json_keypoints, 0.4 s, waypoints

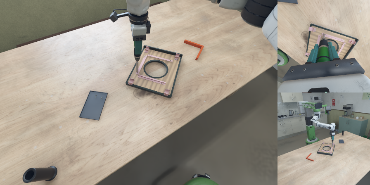R 890 -71 186, 0 3 -100, 91 -40 -1, 31. Base. Head -31 59. Camera 500 160 560, 44 -27 -86, -52 -85 0
{"arm": {"points": [889.7, -74.3, 305.7, 867.0, -60.8, 185.9, 913.4, -81.4, 185.6]}, "base": [0.0, 0.0, 0.000], "head": [-0.546, 1.033]}

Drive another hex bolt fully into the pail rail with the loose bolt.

{"arm": {"points": [886.0, -71.5, 306.3, 877.6, -65.1, 186.3, 896.0, -73.2, 186.3]}, "base": [0.1, 0.0, 0.000]}
